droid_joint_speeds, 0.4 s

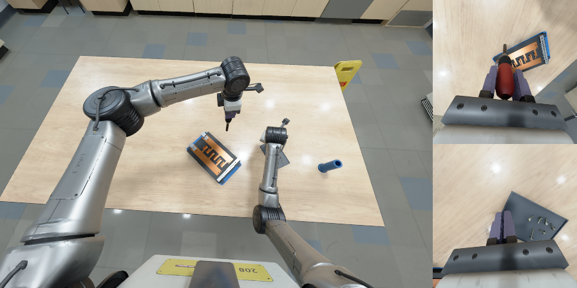R joints 13 -6 3 99 -18 -96 19, 512 -258 45, 24 -22 -94, -46 -89 9, 3. L joints 82 10 -85 82 81 -92 -9, 543 -30 256, 0 -1 -100, -99 -17 0, 30. Torso joints 374. Base. Camera 216 3 737, 36 2 -93, 5 -100 0

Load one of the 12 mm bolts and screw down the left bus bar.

[-0.11, 0.27, -0.58, 0.11, 0.10, 0.22, -0.79, 1.00, 0.00, 0.00, 0.00, 0.00, 0.00, 0.00, 0.00, 1.00, 0.000, 0.000, 0.000, 0.000]
